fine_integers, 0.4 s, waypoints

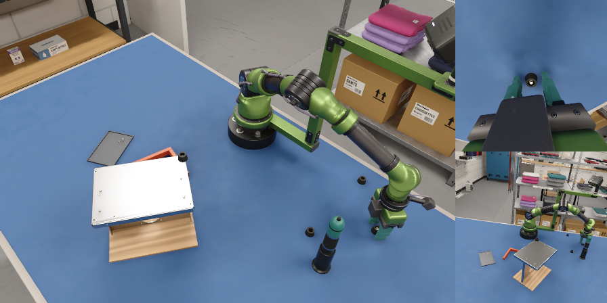R 43 513 16, 0 0 -100, -64 -77 0, 42. Camera 737 625 913, -49 -49 -72, -72 70 1
4297,51264,1557,29491,-10750,-32,4212

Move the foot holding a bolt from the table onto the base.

4281,51256,1583,29506,-10742,-34,0
